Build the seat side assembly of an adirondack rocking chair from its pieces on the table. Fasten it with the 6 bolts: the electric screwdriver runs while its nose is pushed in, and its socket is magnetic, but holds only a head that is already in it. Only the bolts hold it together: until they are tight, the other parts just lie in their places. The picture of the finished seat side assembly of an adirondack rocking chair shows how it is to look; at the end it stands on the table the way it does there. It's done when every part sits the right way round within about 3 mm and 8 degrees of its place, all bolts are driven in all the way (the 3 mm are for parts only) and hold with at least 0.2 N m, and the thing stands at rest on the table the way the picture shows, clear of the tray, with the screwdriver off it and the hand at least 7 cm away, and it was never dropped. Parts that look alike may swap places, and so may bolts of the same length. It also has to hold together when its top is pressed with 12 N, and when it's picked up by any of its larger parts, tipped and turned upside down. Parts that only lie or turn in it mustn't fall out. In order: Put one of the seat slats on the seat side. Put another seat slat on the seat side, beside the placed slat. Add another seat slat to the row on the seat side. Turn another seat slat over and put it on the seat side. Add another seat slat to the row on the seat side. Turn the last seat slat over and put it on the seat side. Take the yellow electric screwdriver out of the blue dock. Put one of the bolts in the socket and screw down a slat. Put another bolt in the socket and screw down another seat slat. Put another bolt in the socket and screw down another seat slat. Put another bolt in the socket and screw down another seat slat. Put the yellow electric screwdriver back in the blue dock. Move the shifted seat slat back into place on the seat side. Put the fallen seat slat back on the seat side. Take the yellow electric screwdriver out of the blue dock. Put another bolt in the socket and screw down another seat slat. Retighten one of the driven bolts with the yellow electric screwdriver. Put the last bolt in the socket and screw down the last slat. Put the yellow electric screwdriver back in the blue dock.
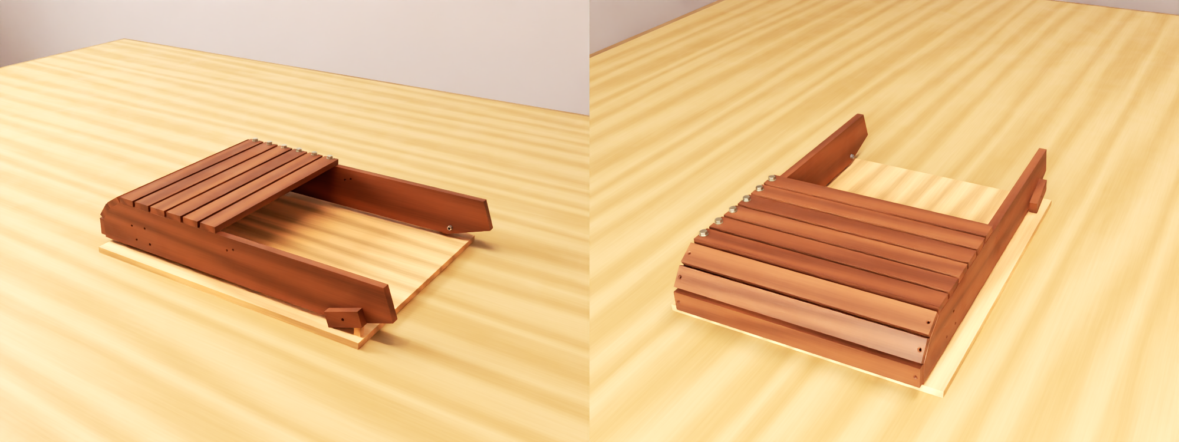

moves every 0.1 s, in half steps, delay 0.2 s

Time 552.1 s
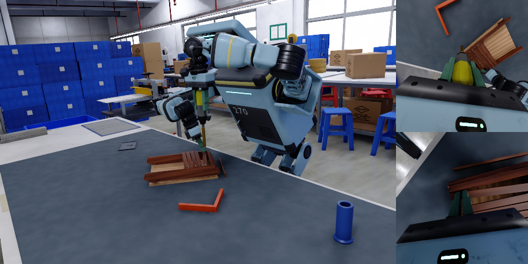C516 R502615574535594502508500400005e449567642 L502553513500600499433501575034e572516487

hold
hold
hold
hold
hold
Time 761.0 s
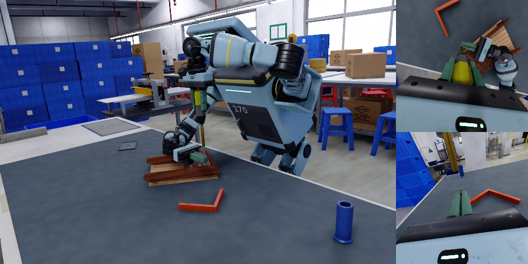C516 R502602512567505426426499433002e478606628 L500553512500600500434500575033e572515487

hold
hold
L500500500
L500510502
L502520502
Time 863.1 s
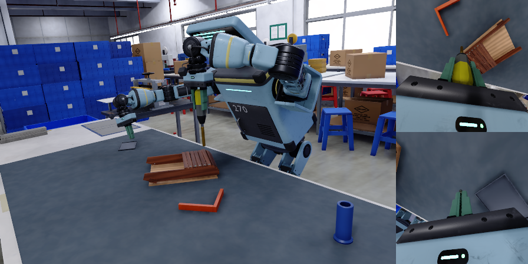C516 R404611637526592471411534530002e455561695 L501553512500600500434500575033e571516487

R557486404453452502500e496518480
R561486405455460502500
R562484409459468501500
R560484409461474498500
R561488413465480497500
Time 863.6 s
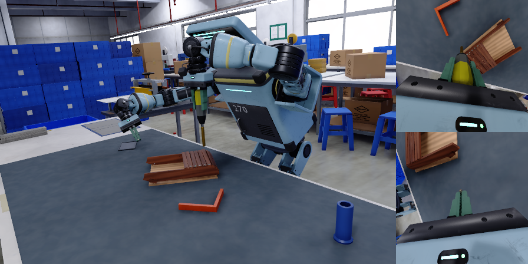C516 R421607608546573449412532465002e454568687 L501553512500600500434500575033e571516487

R566492418469486497500
R570494419472490496500
R570498419476492495500
R570500417478494494500
R570502419478494493500
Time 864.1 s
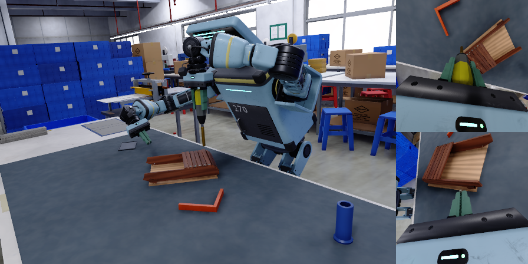C516 R438605587555556439418523447002e454575683 L501553512500600500434500575033e571516487

R572500419478496493500e507532466
R574498416478496493500
R570494419480496494500
R567490422480498494500
R569490422478498494500
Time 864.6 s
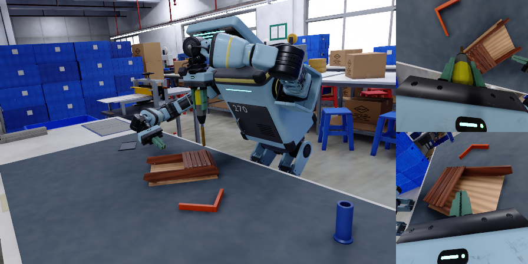C516 R459604562562538432423516438002e457587670 L501553512500600500434500575033e571516487

R573494421478498494500
R572496419478498494500
R567498422478498494500
R567498422480498494500
R567496422480500494500
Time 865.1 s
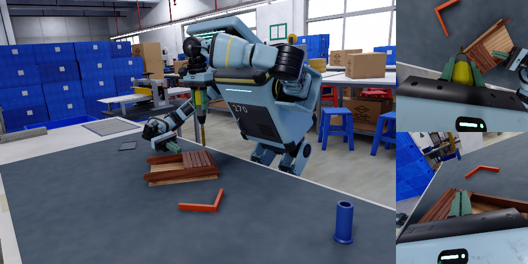C516 R477603542565522428425508434002e461595658 L501553512500600500434500575033e571516487

R565498424483500496500
R560500428485500497500
R553502433489500498500
R547502443
R537498455500500498500
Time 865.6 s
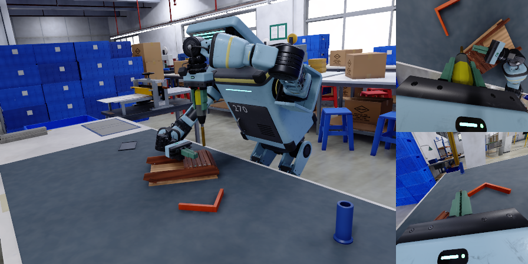C516 R494602522567507426426500433002e471604640 L501553512500600500434500575033e571516487

R527498465
R516498478
hold
hold
hold
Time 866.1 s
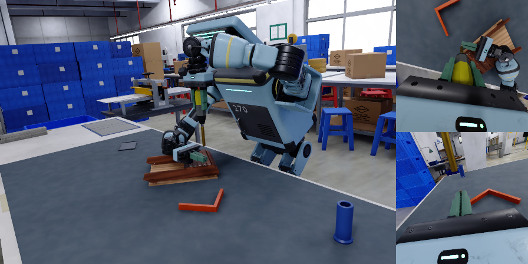C516 R502602512567505426426500433002e477604629 L501553512500600500434500575033e571516487

hold
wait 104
L500506500
L500518500
L500528500
L500532502
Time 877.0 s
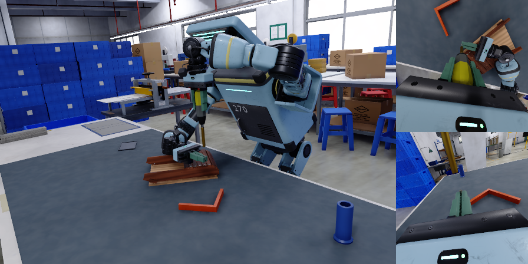C516 R502602512567505426426500433002e477604629 L501554512500600500434500575033e571516487

L500526502
L500518500
L500510500
L500506500
L500504500
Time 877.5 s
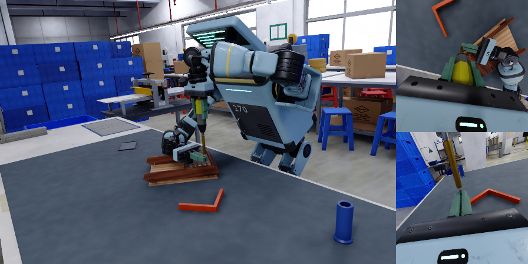C516 R502602512567506426426500433002e477604629 L501561512500600500434500575033e572520485

L500504500
L500504500
L502504500
L502506500
L500508500
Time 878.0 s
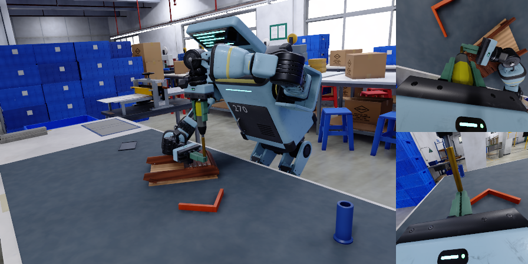C516 R502602512567506426426500433002e477604629 L501563512500600500434500575033e572521485

L500508500
R500494500498500500500 L500510500
hold
hold
L500500502
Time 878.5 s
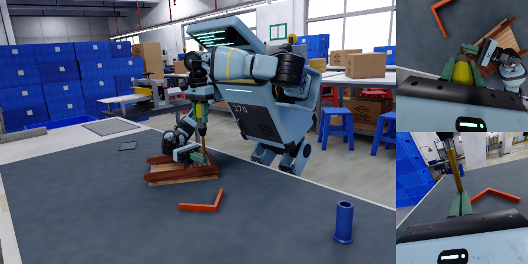C516 R502603512567506426426500433002e476604629 L501565512500600500434500575033e572522484

L500494502
L500494502
hold
hold
hold
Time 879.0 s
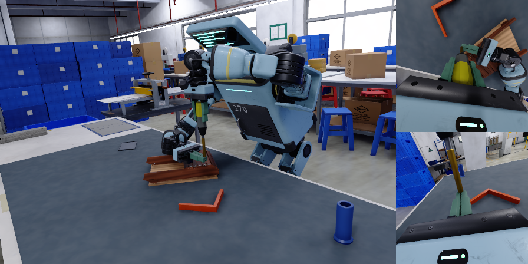C516 R502602512567506426426500433001e476604629 L501564512500600499434500575033e572522485

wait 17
R500500500500500500510
hold
hold
L500498500
R498502502 L500494500
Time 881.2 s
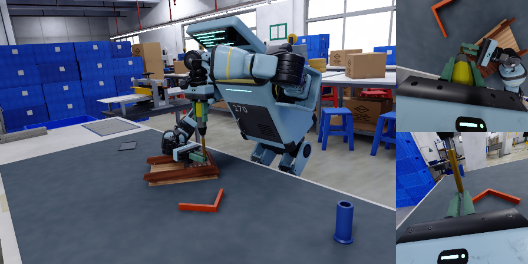C516 R502602512567506426426500433012e476604629 L501564512500600500434500575033e572522484

R493500508 L500488500
R483500516 L500478500
R475498526 L500472500
R474498530 L495474505
R479498525e485496526 L488482511e486484513
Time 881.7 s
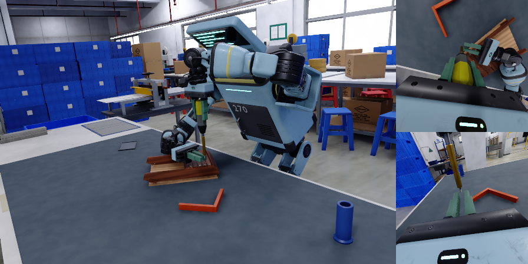C516 R500602514567506426426500433011e476604630 L501561512500600500434500575033e572521485

R481502535503500503500 L474496520
R479506556510498508500 L456514532
R476512577515496513503 L441530541
R470516588516496517500 L438534544
R469518593518496519497 L444536545e444510535
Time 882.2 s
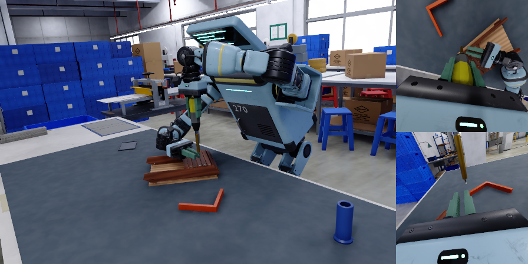C516 R494603526567512427426500432011e470603640 L493561517500600500434500575033e565519489

R467514593520494518500 L450538544
R469510591520494518497 L464536532
R468510589518494519500 L481532516
R467508583518494519500 L495522503
R469512576518494517500
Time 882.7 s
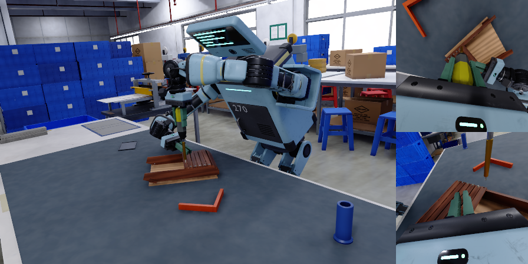C516 R485606551565536434429500430007e461594662 L480571528500600500434500575033e551523497

R478516558513496512500
R490520529
R498518509502498502503
R500510500502498500503 L500498500
R500502500500500500497
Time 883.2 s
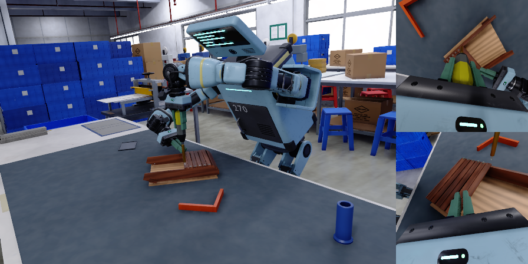C516 R479611566563550441431500427010e458587675 L480574528500600500434500575033e550525497

hold
hold
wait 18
L502498502
L502500502
L502502502
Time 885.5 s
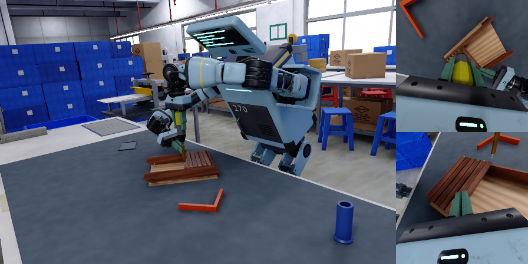C516 R479611566563550441431500427004e458587675 L480574528500600500434500575033e550525497

L503502503
L503502503
L502502502
L502504500
L502504500
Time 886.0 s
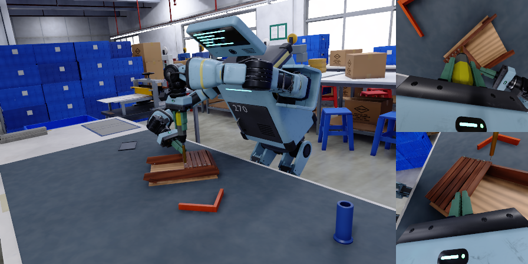C516 R479611566563550441431500427004e458587675 L480575528500600500434500575033e551525497

hold
L500502502
hold
hold
hold
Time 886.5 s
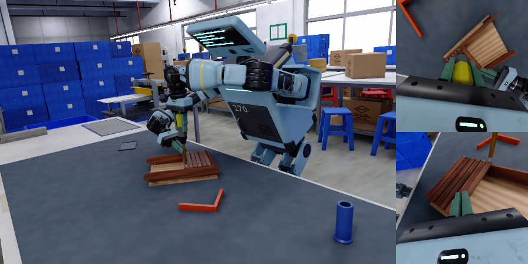C516 R479611566563550441431500427004e458587675 L481576529500600500434500575033e551526496

L500498500
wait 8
L502498502
L502500502
L500502500
hold
L500500500
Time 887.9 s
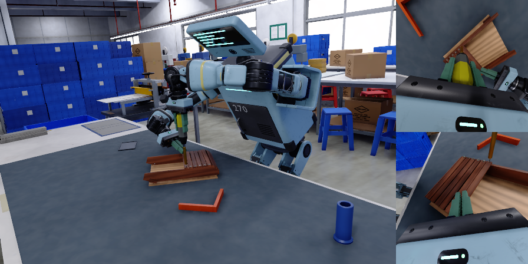C516 R479611566563550441431500427004e458587675 L481577529500600500434500575033e551526496

L500500500
L500502500
L500502502
L498502502
L498502502
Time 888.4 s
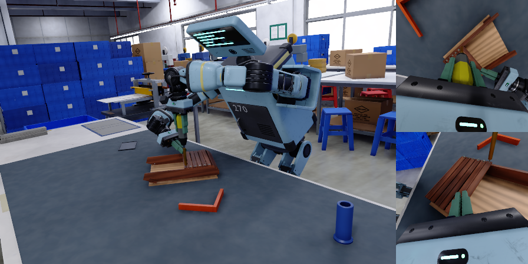C516 R479611566563550441431500427004e458587675 L481578529500600500434500575033e551527496

L500502502
L500502502
L500502500
hold
L502502500
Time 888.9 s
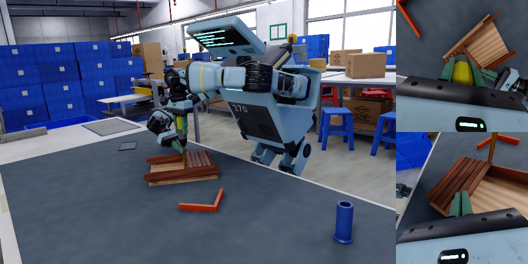C516 R479611566563550441431500427004e458587675 L481579529500600500434500575033e550527496

L500498500
hold
hold
hold
hold
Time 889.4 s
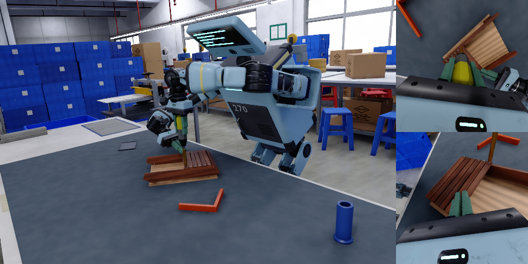C516 R479611566563550441431500427004e458587675 L481579529500600500434500575033e550527496

hold
hold
hold
hold
hold
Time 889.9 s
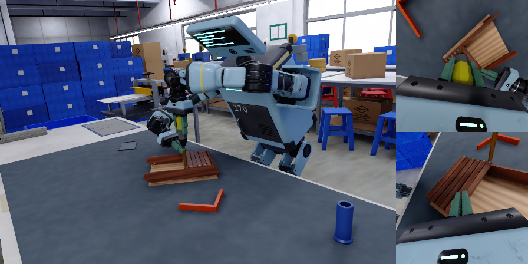C516 R479611566563550441431500427004e458587675 L481579529500600500434500575033e550527496

R500504500
R500508500 L500500500
R500508500
R498506500
R498506502
